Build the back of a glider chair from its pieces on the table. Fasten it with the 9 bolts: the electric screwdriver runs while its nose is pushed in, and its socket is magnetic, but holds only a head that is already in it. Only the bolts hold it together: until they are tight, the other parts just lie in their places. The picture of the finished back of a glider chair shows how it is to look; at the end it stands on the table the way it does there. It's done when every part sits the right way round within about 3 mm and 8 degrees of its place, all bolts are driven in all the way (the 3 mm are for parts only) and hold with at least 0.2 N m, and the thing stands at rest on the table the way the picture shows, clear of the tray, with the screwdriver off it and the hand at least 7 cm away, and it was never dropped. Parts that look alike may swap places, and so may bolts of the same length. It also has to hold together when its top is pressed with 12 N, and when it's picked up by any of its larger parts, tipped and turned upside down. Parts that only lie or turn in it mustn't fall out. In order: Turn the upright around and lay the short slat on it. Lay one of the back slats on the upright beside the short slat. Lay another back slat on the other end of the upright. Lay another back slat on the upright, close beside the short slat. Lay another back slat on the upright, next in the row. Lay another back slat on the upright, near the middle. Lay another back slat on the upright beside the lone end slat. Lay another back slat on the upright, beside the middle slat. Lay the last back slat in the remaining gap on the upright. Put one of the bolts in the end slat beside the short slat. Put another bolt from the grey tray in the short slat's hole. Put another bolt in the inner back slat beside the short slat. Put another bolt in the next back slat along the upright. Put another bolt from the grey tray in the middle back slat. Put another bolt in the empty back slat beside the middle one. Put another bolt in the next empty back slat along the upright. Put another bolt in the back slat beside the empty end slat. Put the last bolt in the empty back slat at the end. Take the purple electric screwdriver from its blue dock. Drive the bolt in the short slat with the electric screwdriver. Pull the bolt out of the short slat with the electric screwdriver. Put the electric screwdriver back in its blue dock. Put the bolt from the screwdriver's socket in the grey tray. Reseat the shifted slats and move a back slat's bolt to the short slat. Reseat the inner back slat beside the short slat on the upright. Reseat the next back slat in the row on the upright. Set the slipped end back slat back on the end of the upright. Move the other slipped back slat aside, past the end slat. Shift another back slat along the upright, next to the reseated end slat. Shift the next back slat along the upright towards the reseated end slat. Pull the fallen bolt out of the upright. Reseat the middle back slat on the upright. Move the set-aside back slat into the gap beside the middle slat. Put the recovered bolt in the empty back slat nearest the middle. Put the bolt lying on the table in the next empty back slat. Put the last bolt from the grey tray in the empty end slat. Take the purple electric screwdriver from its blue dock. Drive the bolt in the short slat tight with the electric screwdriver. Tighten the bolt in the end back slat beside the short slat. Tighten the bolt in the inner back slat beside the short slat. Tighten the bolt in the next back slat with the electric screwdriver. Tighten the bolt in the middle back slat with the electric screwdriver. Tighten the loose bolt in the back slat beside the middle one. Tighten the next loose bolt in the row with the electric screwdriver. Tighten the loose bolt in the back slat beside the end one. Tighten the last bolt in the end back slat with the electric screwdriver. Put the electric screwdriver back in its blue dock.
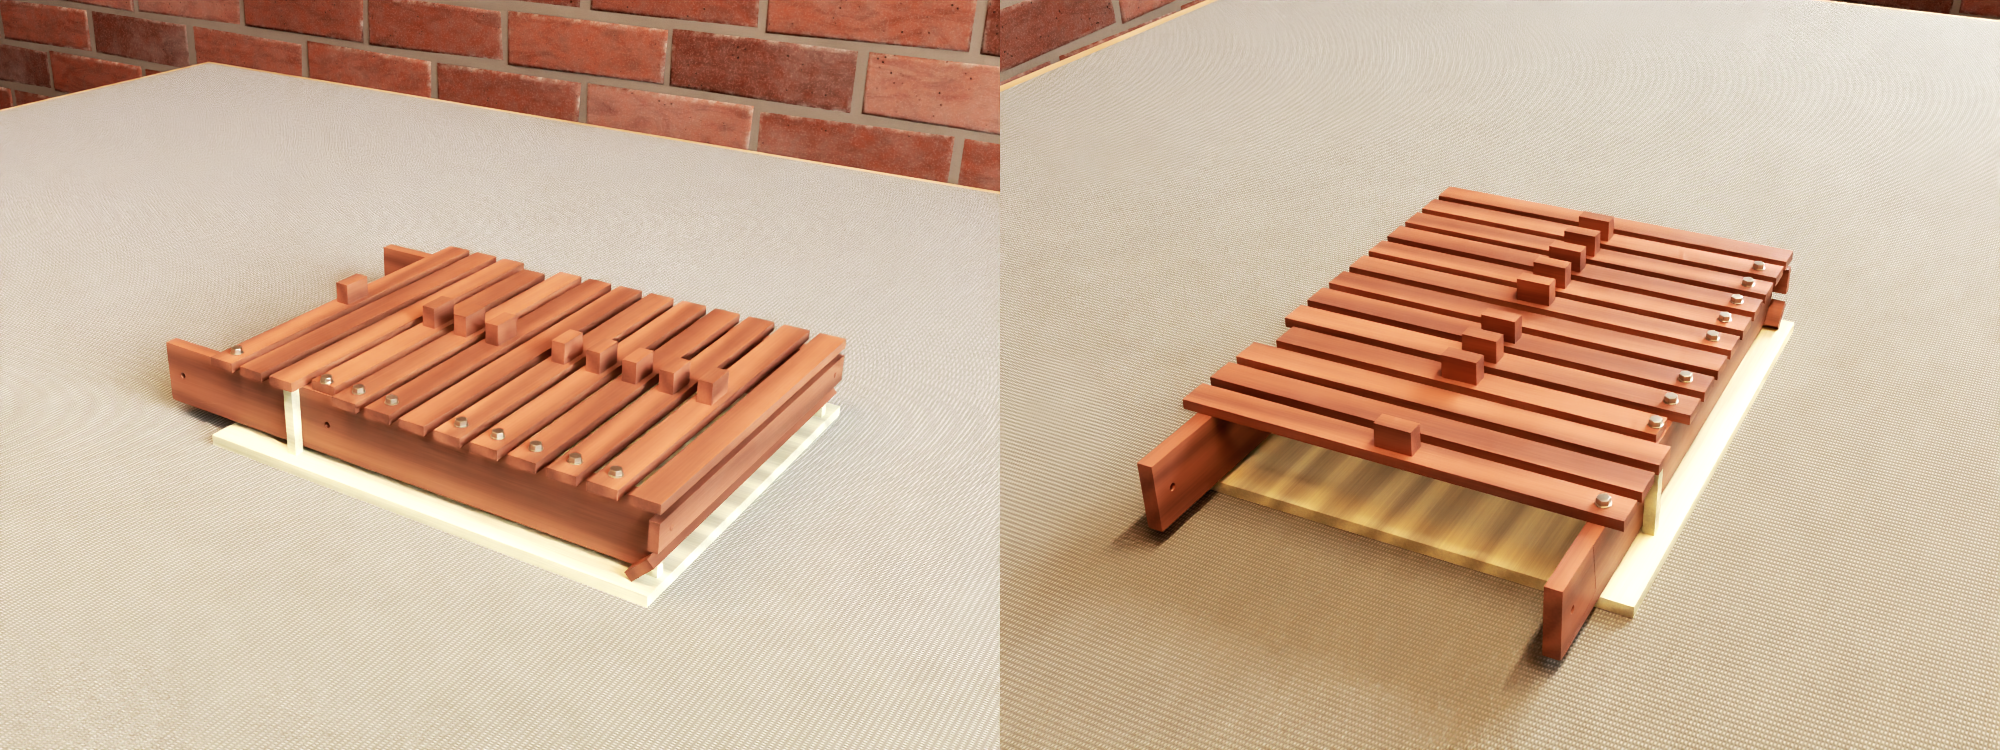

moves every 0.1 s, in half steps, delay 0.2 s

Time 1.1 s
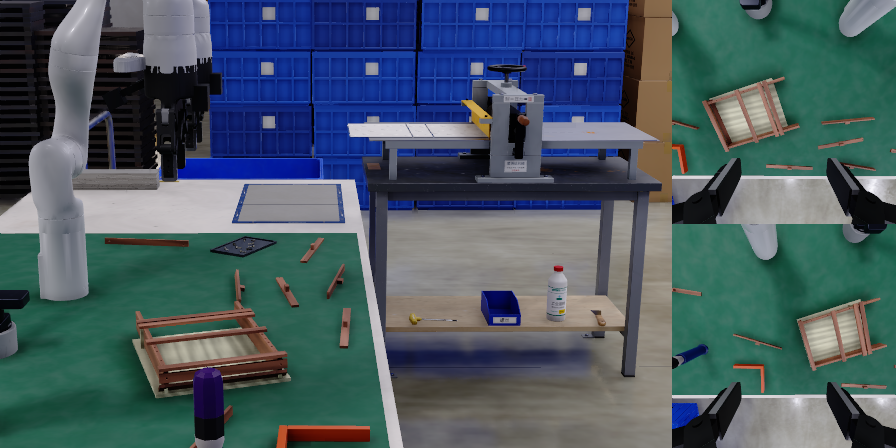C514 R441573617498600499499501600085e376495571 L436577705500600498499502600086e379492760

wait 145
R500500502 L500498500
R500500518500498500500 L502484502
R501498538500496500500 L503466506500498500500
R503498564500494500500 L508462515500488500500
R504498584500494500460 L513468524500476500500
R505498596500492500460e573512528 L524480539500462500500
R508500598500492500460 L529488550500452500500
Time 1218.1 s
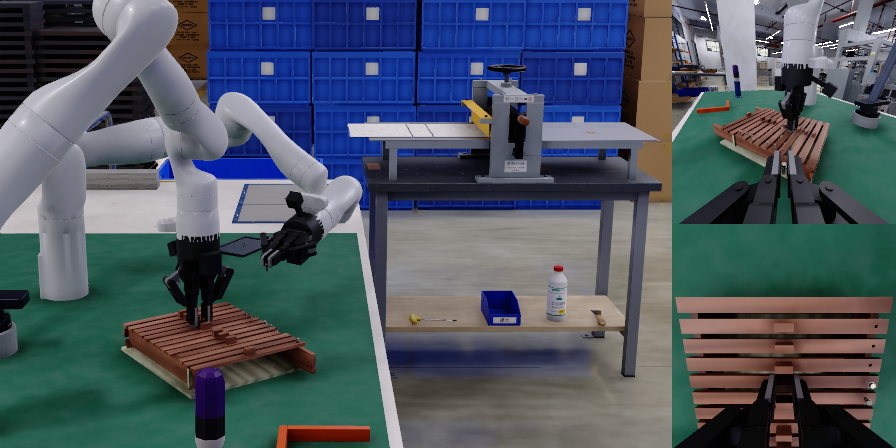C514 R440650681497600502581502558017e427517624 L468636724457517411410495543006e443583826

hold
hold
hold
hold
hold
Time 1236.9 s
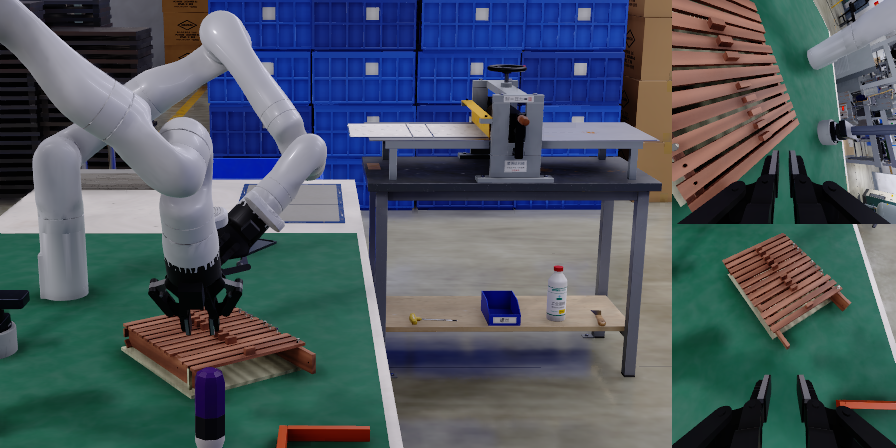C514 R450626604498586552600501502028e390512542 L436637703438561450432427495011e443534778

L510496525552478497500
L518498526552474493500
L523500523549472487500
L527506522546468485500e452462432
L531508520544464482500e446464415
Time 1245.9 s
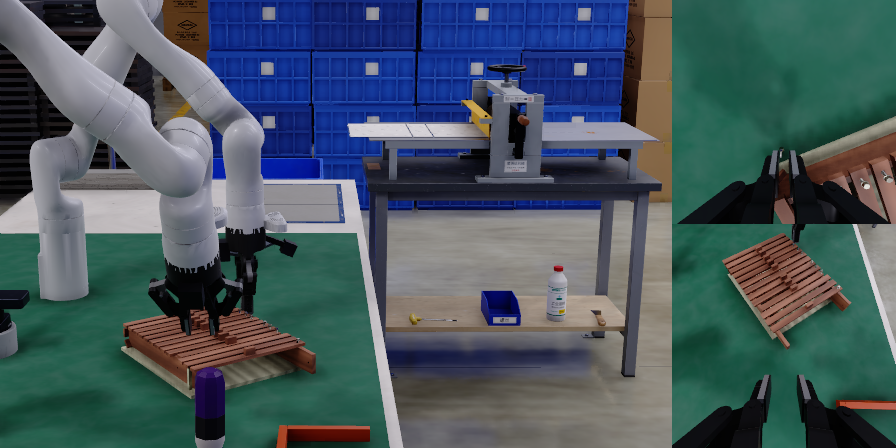C514 R450626604498586552600501502028e390512542 L457656714500600502519502402011e409515718

L500520502500502500500
L500518500
L502512498
L500510500
L500506500
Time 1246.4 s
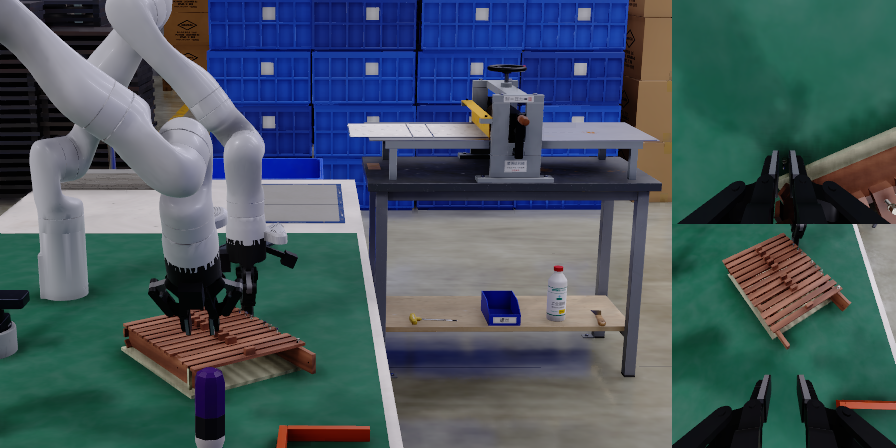C514 R450626604498586552600501502028e390512542 L457661714500600502516502401011e412518717

L500506500
hold
L500502498500500500495
L500502500500500500490
hold
L500502500
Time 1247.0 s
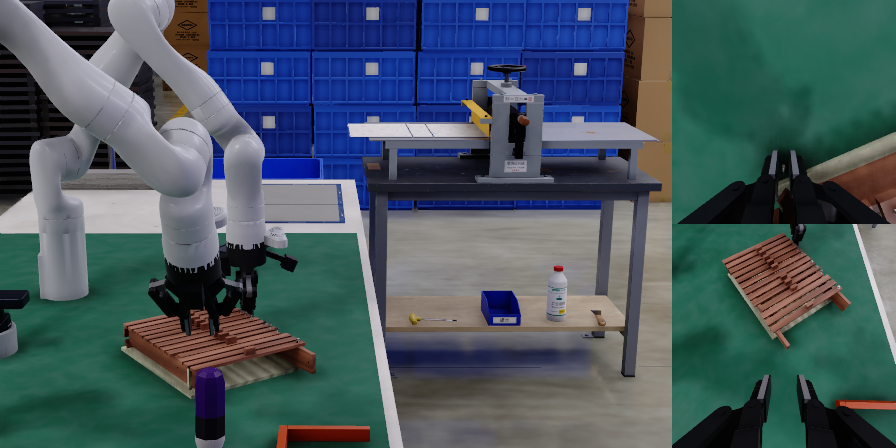C514 R450626604498586552600501502028e390512542 L457663714500600502516502401011e413518717

hold
L506494501
L514482502
L525476503
L531480504
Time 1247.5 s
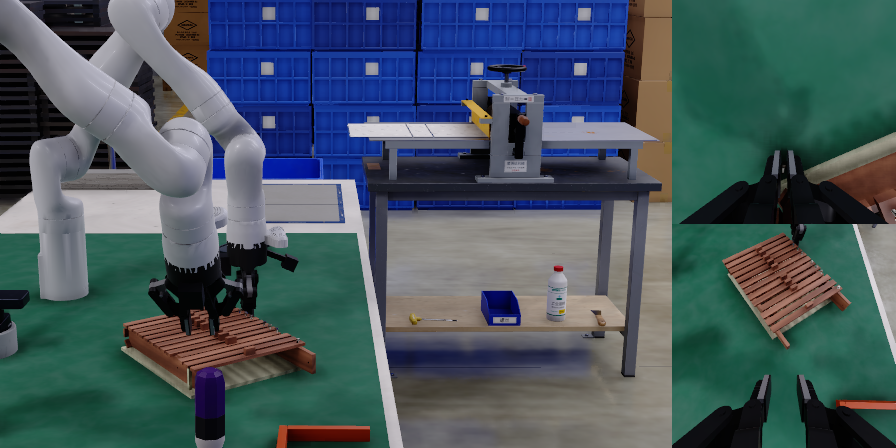C514 R450626604498586552600501502028e390512542 L458662714500600502516502401006e413518717

L531488508
L531490508
L523494505
L516494502
hold
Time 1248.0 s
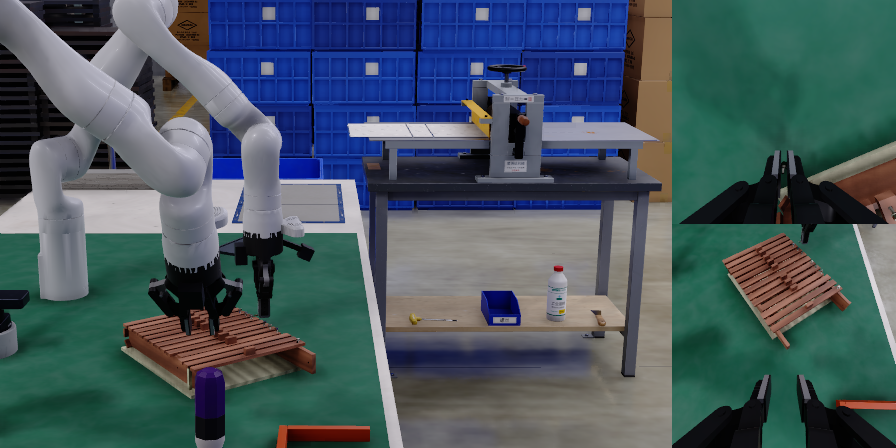C514 R450626604498586552600501502028e390512542 L465658715500600502516502401006e415518719

hold
hold
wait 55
L500498500
L500484500
L500464500500502502500
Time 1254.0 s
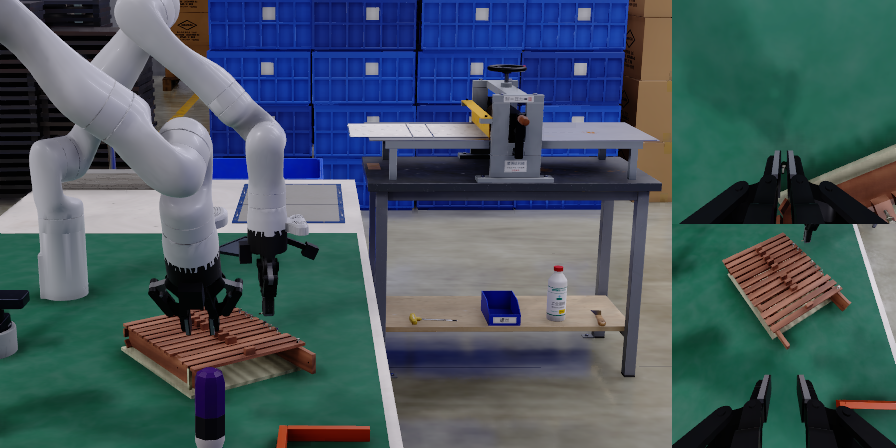C514 R450626604498586552600501502028e390512542 L467657716500600502516502401006e415519719

L486460502497518510500
L463470507493538523500
L451476509488548530500
L450476503484550530500
L449478499478548531500e542504567
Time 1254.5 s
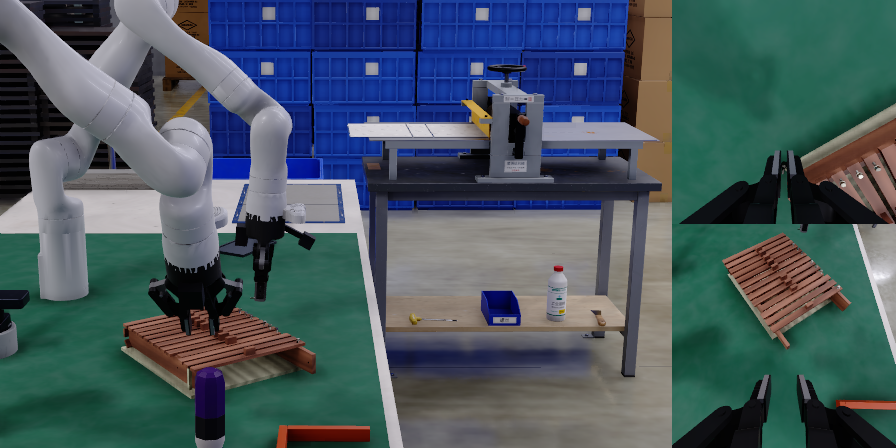C514 R450626604498586552600501502028e390512542 L463650717492600500502501400006e415516724

L449480495472546530500e548506584
L453480492467544527500e549510594
L452480487463542523500e547516594
L455480484456540520500e546522597
L459482481452538517500e549530602
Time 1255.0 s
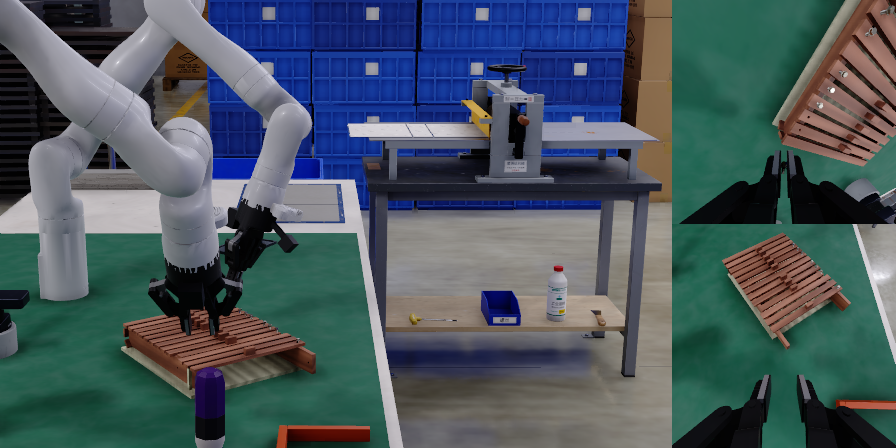C514 R450626604498586552600501502028e390511542 L449643716463592488458472413006e424516742

L467484478450536515500e549540606
L472486476447532509500e550552612
L480490474444528506500e548562612
L487494476442526502500e547578619
L495496477441522498500e545592619
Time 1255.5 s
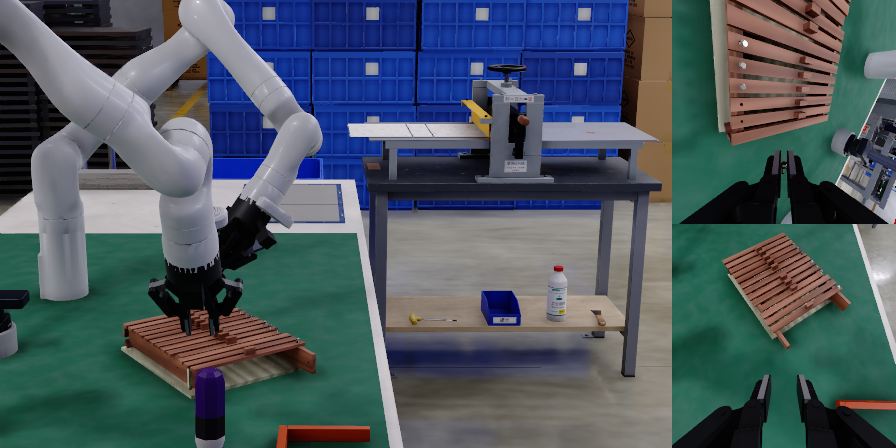C514 R450626604498586552600501502028e390512542 L441639711447579469440439447006e436524768

L503498479441518494500
L508502483440516490500
L514506486442512486500e520598588
L521508491441510482500
L528508498442506478500
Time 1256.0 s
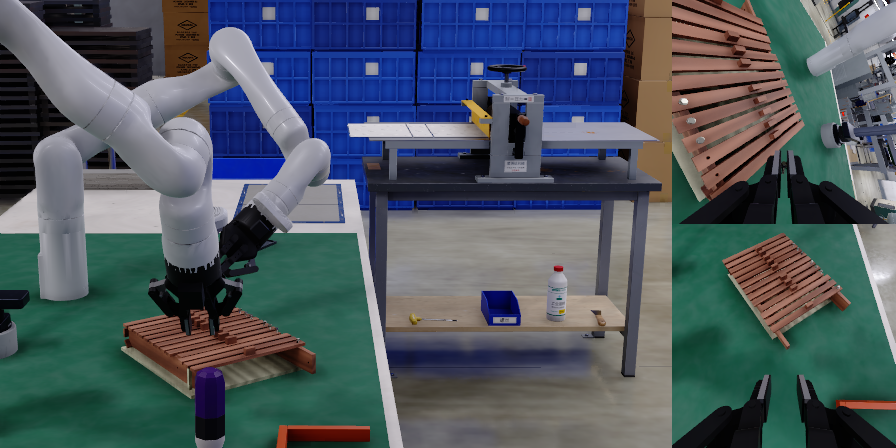C514 R450626604498586552600501502028e390512542 L440639705441556442430429503006e446546795

L531510502444504475500
L536512509446500471500
L538512513447498469500
L538518515449496467500
L532524510453496466500
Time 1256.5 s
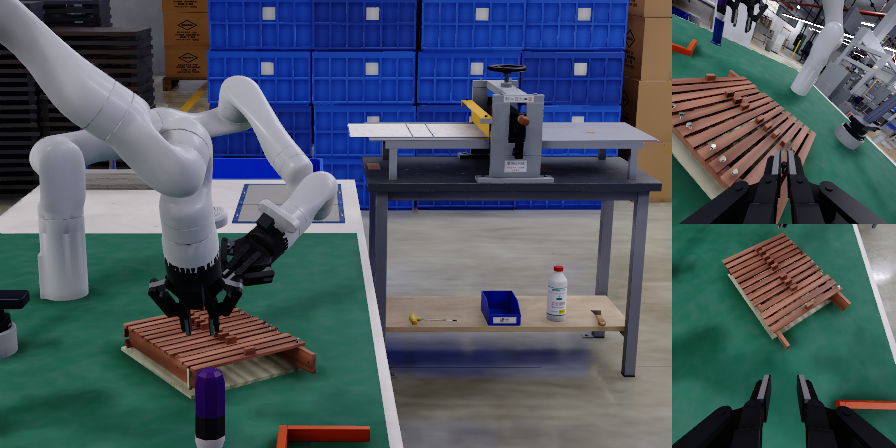C514 R450626604498586552600501502028e390512542 L447641705447535423418454535006e447573817

L518524501466496476500
L505518489484496490500
L496510486
L495506493
hold
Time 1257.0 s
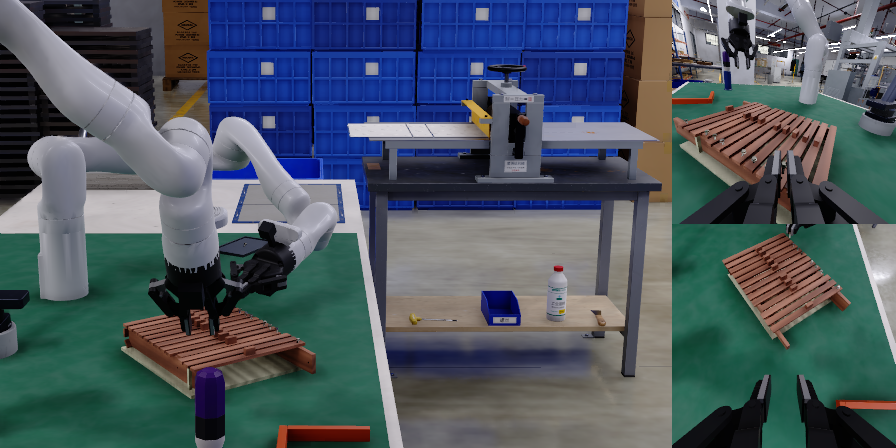C514 R450626604498586552600501502028e390512542 L454647706456517412410488542006e442598827

hold
hold
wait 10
L500502500
hold
hold
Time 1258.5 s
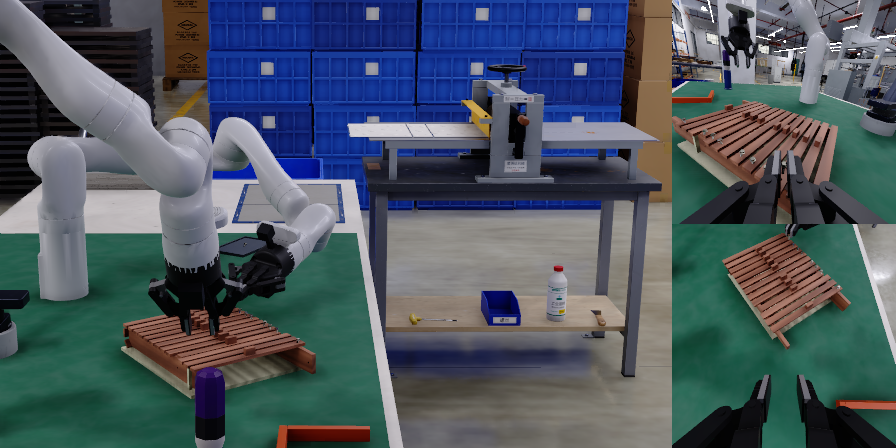C514 R450626604498586552600501502028e390512542 L453647706456518412410488542006e442598827

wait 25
L502500500
hold
L502500500
hold
hold
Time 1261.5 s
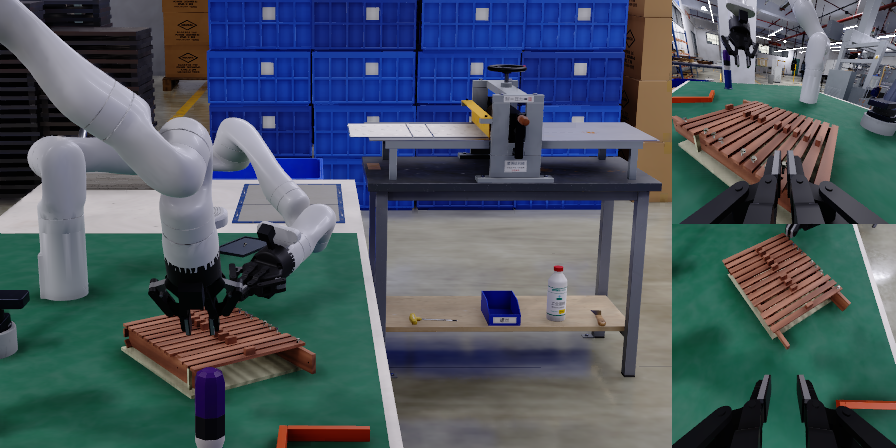C514 R450626604498586552600501502028e390512542 L453648706456518412410488542006e443598827

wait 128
L502502500
L502508500
L500510500
L498508500
L502506500
hold
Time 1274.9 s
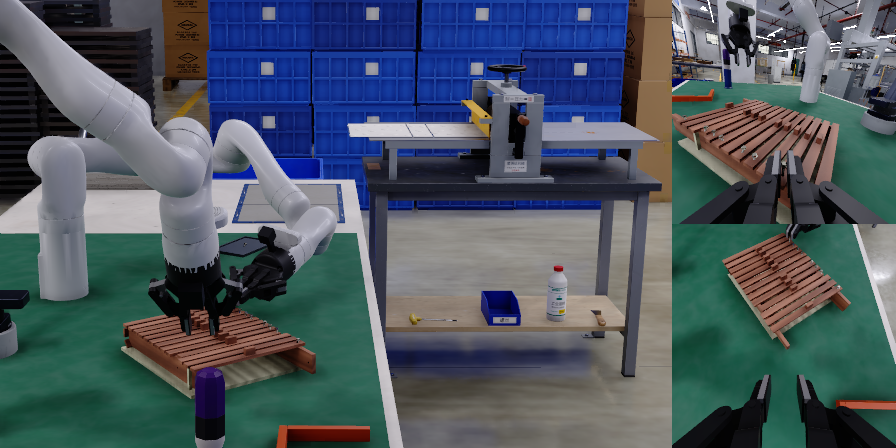C514 R450626604498586552600501502028e390512542 L454649706456518412410488542006e443599827

L502500500
L500498502
L501498504
L499500504
L496500501
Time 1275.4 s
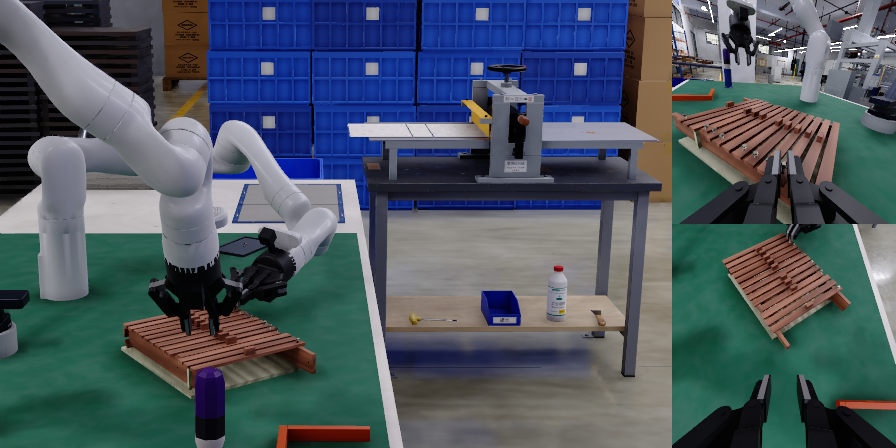C514 R450626604498586552600501502028e390512542 L454650706456518412410488542006e443600827

hold
L500502498
L499502496
L501502496
L502502498
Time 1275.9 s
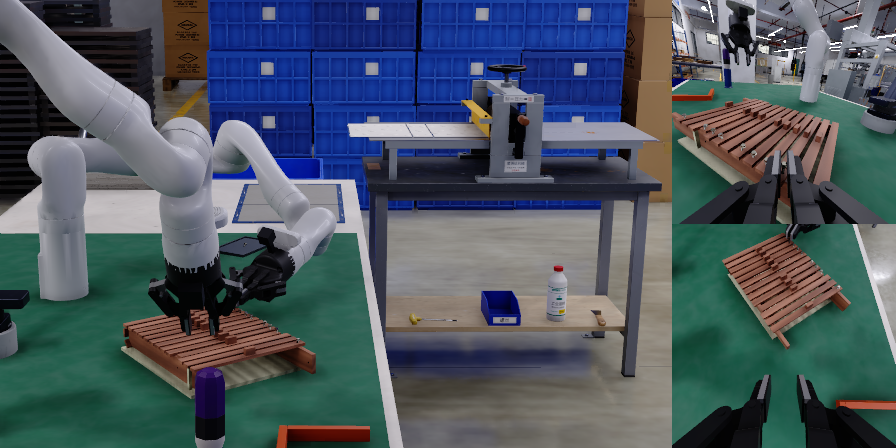C514 R450626604498586552600501502028e390512542 L454650706456518412410488542006e443599827

L504502499
L502500502
hold
L498500502500500498500
L498504502
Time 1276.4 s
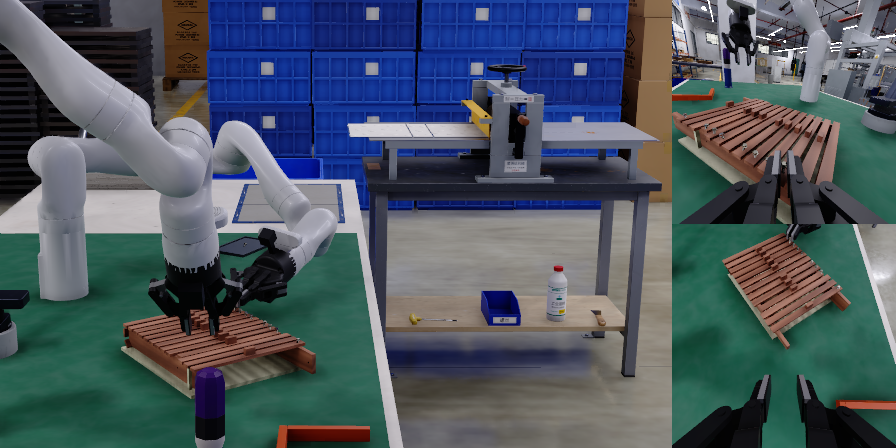C514 R450626604498586552600501502028e390512542 L454650706456518412410488542006e443600826

hold
hold
hold
L502502500
hold
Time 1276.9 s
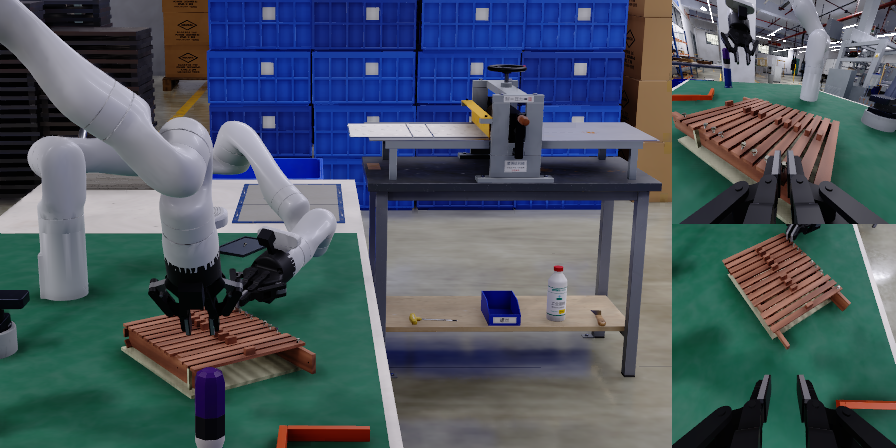C514 R450626604498586552600501502028e390512542 L454650706456518412410489542006e443600827

hold
hold
hold
hold
hold
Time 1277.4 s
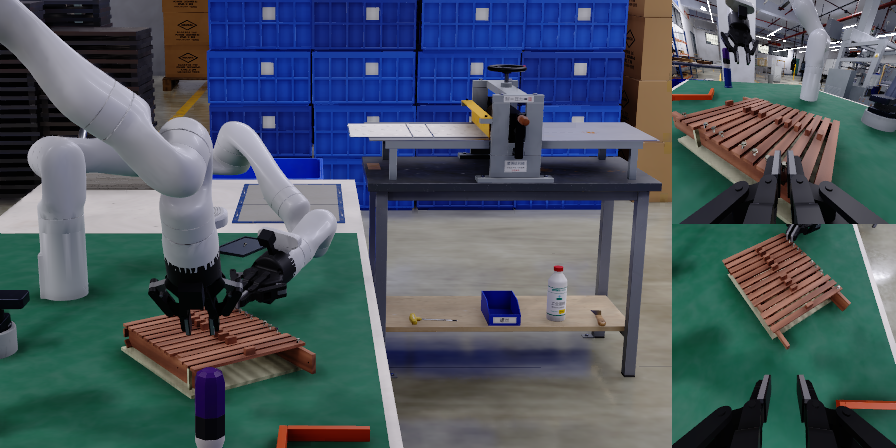C514 R450626604498586552600501502028e390512542 L454651706456518412410489542006e443600827

hold
hold
hold
hold
hold
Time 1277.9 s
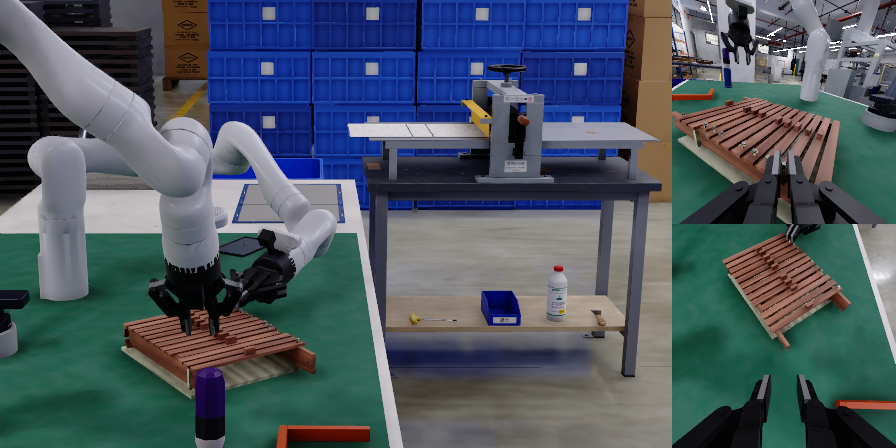C514 R450626604498586552600501502028e390512542 L454651706456518412410489542006e443600827

hold
hold
hold
hold
hold
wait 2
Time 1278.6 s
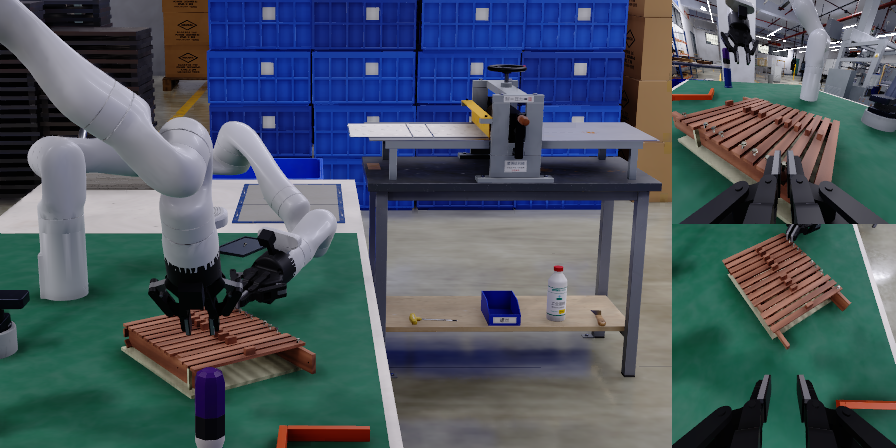C514 R450626604498586552600501502028e390512542 L454651706456518412410489542006e443600827

hold
hold
hold
hold
hold
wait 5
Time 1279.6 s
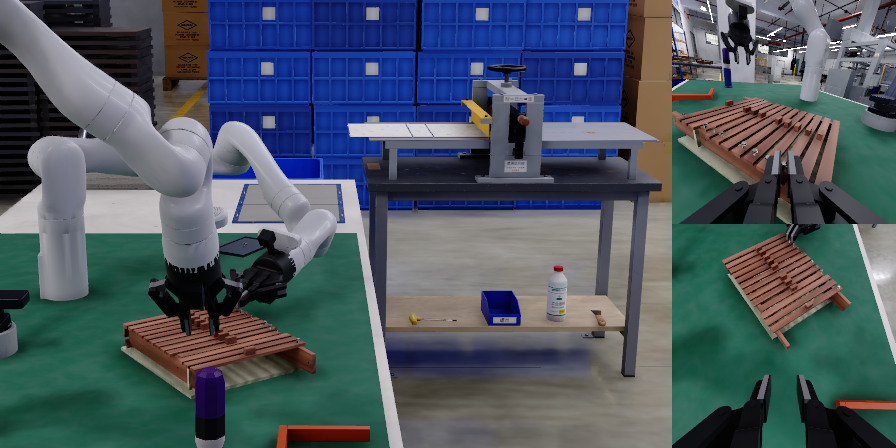C514 R450626604498586552600501502028e390512542 L454651706456518412410489542006e443600827

hold
hold
hold
hold
hold
hold
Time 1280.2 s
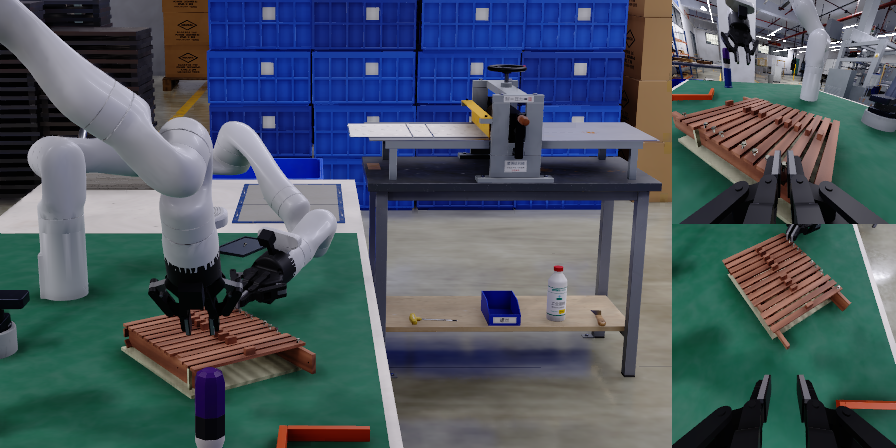C514 R450626604498586552600501502028e390512542 L454651706456518412410489542006e443600827

hold
hold
hold
hold
hold
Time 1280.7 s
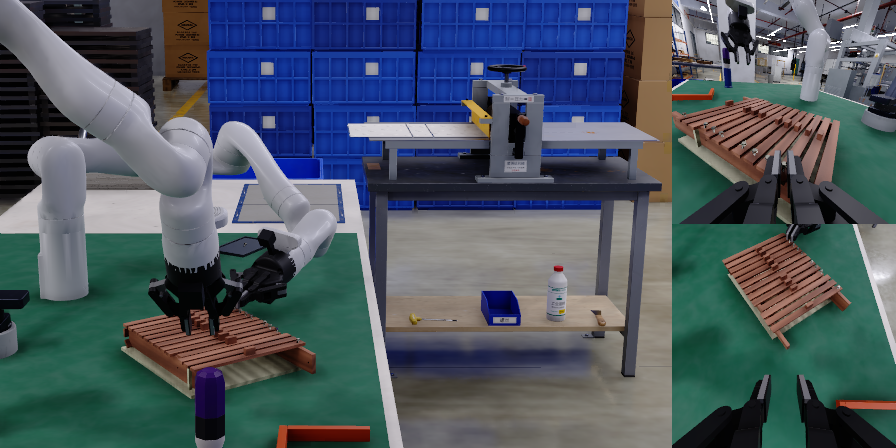C514 R450626604498586552600501502028e390512542 L454651706456518412410489542006e443600827

hold
L500500502500500500514
L500500502500500500505
hold
hold
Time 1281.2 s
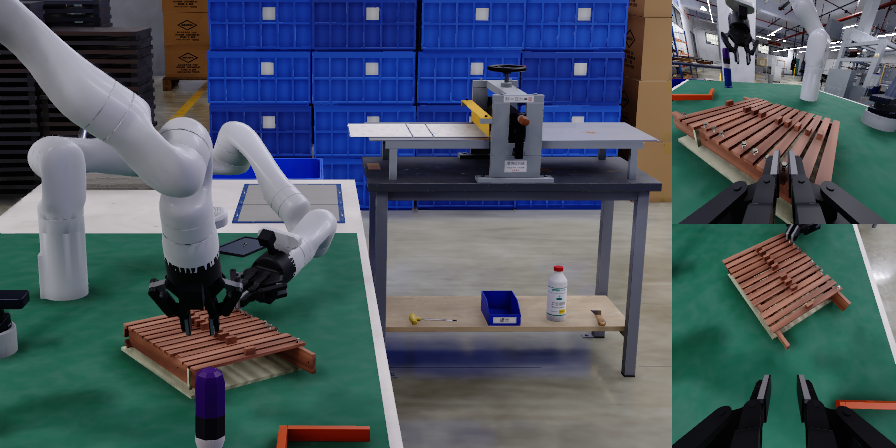C514 R450626604498586552600501502028e390512542 L454651706456518412410489542018e443600827

hold
hold
L500498500
L506486513
L514472528502500502500
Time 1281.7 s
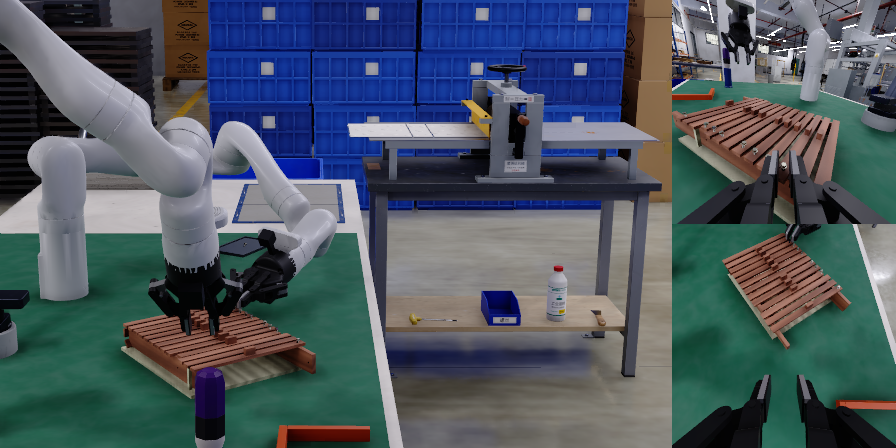C514 R450626604498586552600501502028e390512542 L454651706456518412410489542011e443600827

L521466552519494509500
L517466566537486521500
L515468579546480528500
L509476581551476529500
L510478585552472529500
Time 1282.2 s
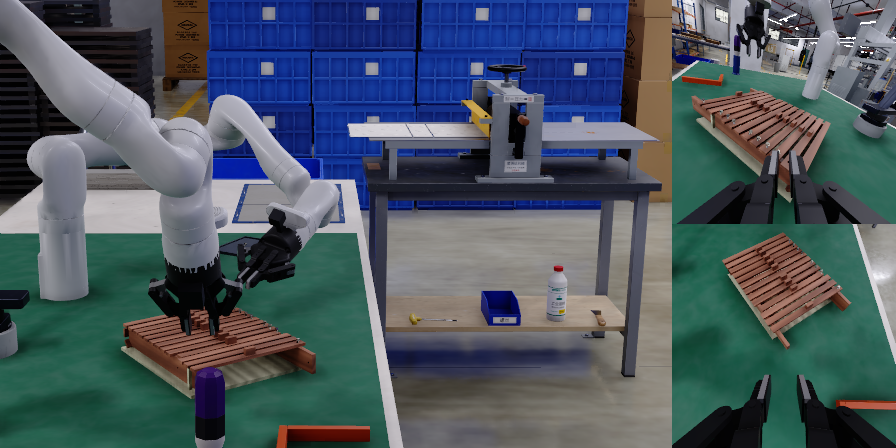C514 R450626604498586552600501502028e390512542 L458643718460529413409472532011e439586831

L511480591551468529500
L510484598549464530500
L507486606549462530500
L503486607546460528500
L501490607544458526500
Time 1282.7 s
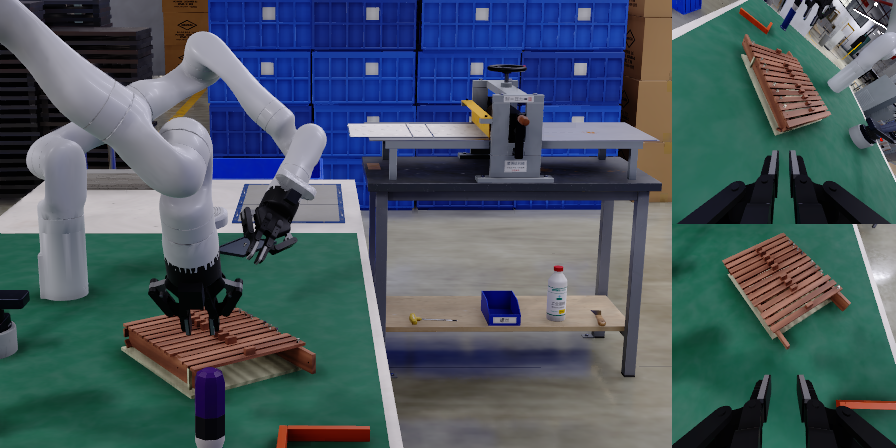C514 R450626604498586552600501502028e390512542 L460638740471556422417444491011e426550830

L499494609542456524500
L496498614541456523500
L492502614539454521500
L487506611537452519500
L483508609535452517500
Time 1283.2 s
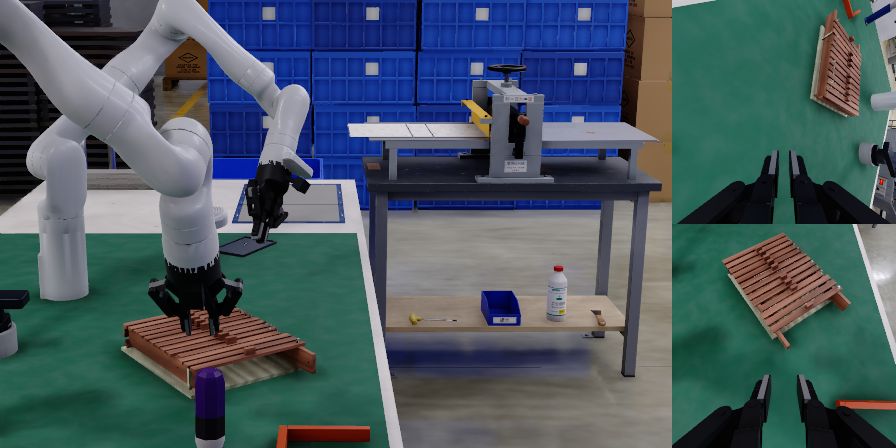C514 R450626604498586552600501502028e390512542 L459635772484580442451443435011e412527823

L481510608535450517500
L479512610534450515500
L475516609532450514500
L468518607530448510500
L464518606529446508500
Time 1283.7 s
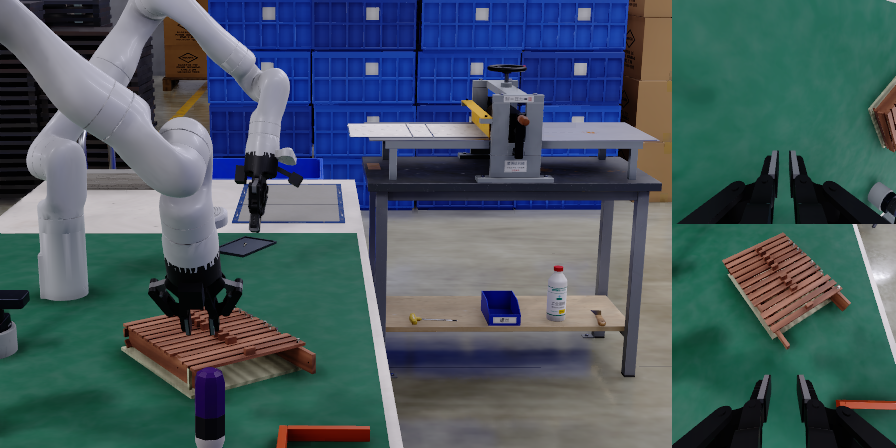C514 R450626604498586552600501502028e390512542 L454638802492593464497463407011e404515815

L460518604529446508500
L457518599529446506500
L457520595527448504500
L456518591527450502500
L460520574523456503500
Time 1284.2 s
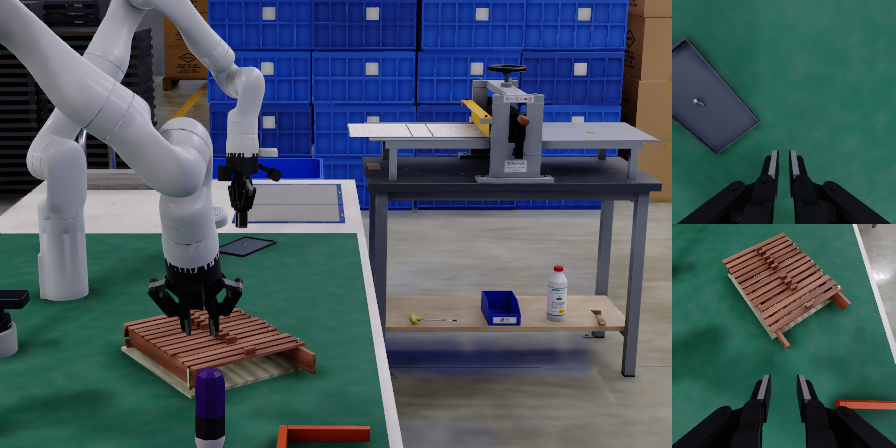C514 R450626604498586552600501502028e390512542 L444643829498599486547488412011e399510810

L465522555516466502500
L476524534510478501500
L484522516506488501500
L494516503
L498510500502500500500
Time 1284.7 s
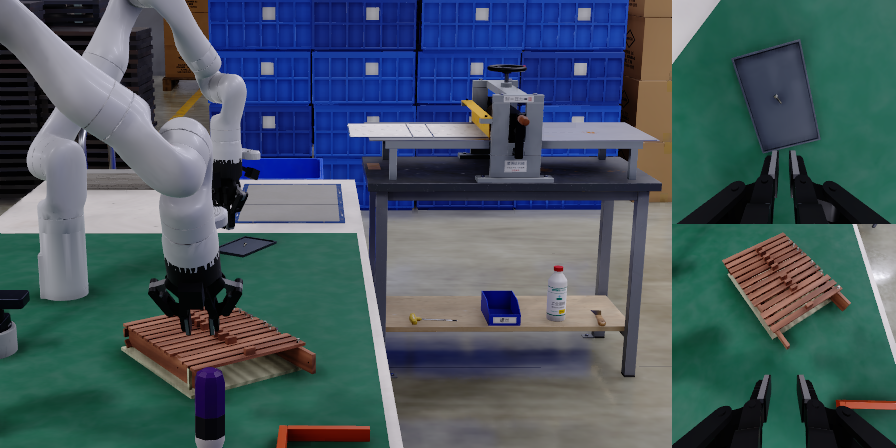C514 R450626604498586552600501502028e390512542 L435649845499600500573501431011e399509809

hold
L500500500
hold
hold
hold
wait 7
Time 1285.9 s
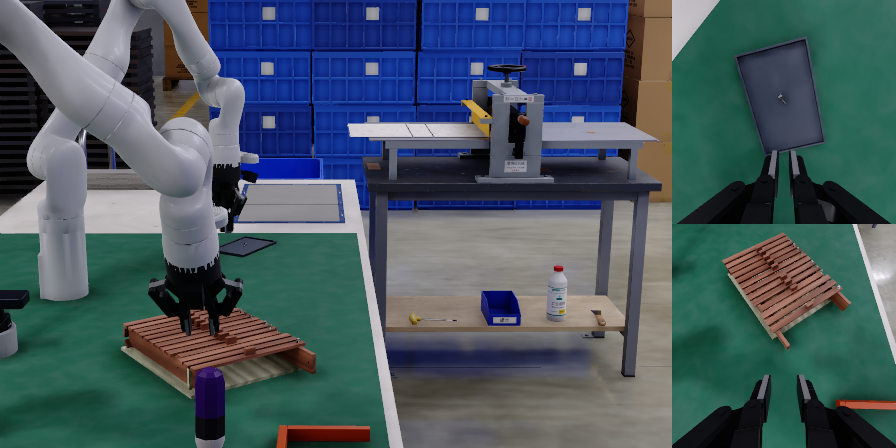C514 R450626604498586552600501502028e390512542 L435650845499600501573502432011e400510810

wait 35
L505500507500492500500
L512498516500480500500e507508507
L522500527500466500500
L529500534500454500500
L531508536500448500500
L531516536500448500500
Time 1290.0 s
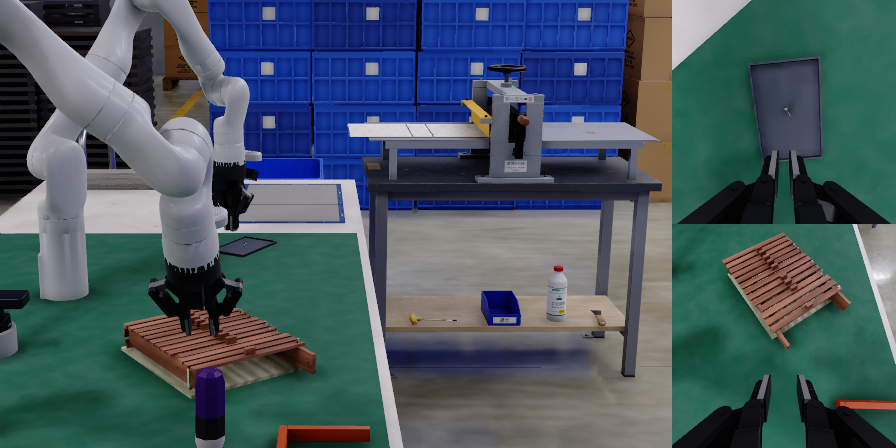C514 R450626604498586552600501502028e390512542 L438650850499600501584501446011e402511811

L524526527500454500500
L515526520500462500500
L508520513500474500500
L503512508500488500500
L502502502502496500500
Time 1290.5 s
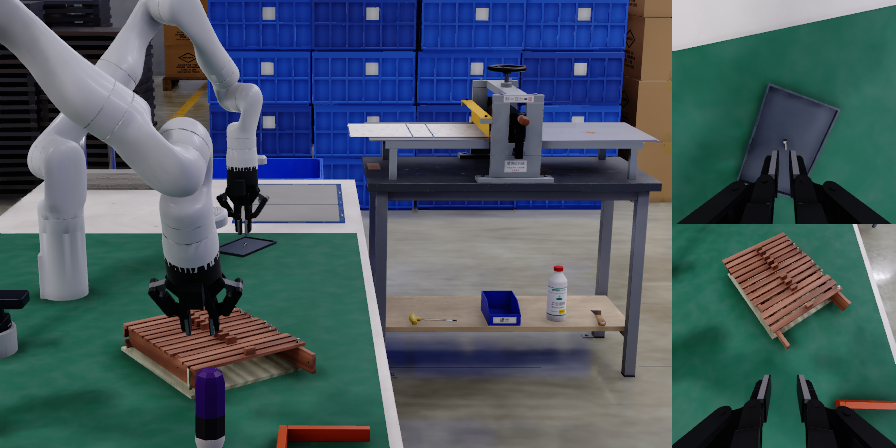C514 R450626604498586552600501502028e390511542 L444655857498600500599502485011e411519813

hold
hold
L500500502500500500500
L500500500
hold
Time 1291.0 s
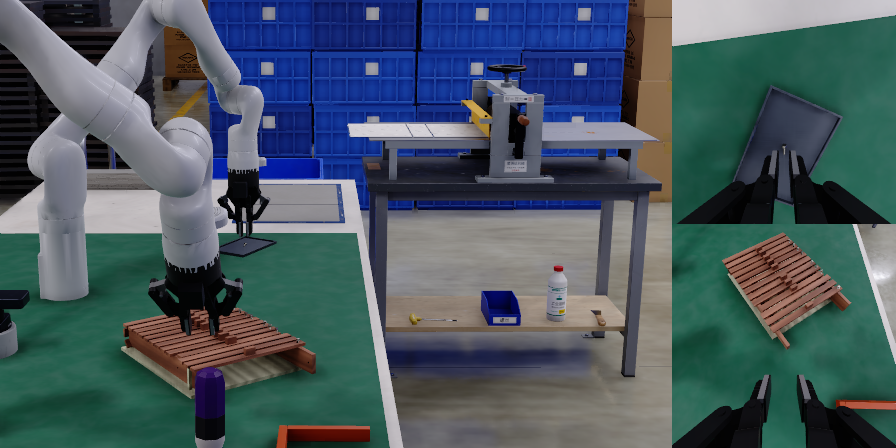C514 R450626604498586552600501502028e390511542 L445656858498600501599502489011e413520813

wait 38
L500502502
L501510506
L499520510
L499524508
L501520506
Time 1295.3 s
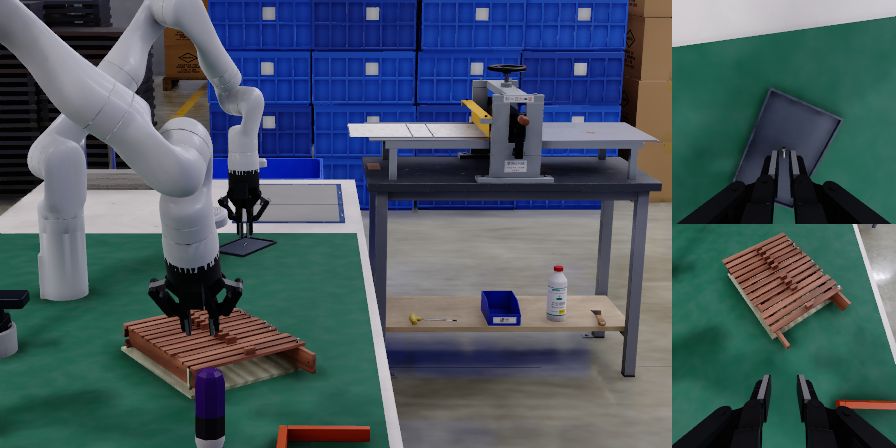C514 R450626604498586552600501502028e390512542 L445657858498600500599502489011e413520814

L501516504
L498512502
L500508502
L502504500
hold
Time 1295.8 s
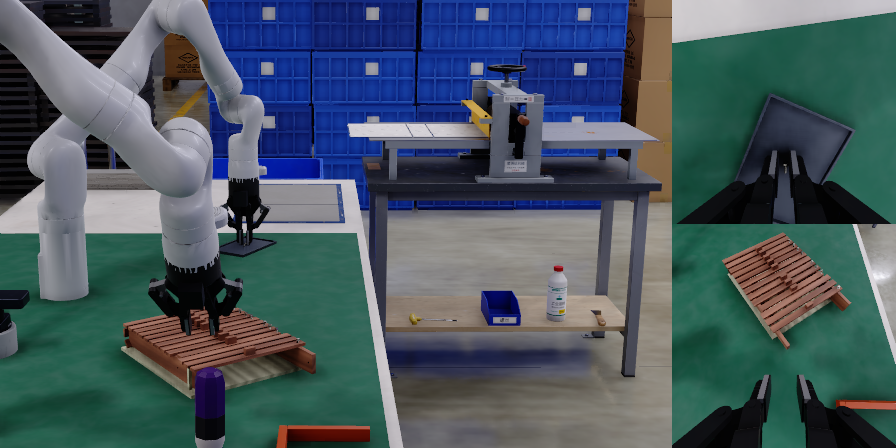C514 R450626604498586552600501502028e390512542 L445662860498600500599502489011e415524817

L502502500500500500494
L500502500500500500494
hold
hold
L500500500
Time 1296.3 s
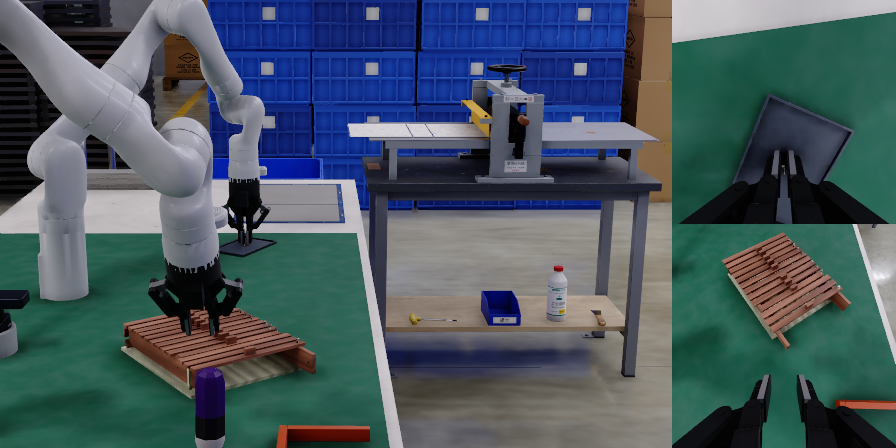C514 R450626604498586552600501502028e390512542 L445662860498600500599502489006e415524817

L500490500
L502478500
L502472502
L500478500
L498488500
L500490502
L500494502
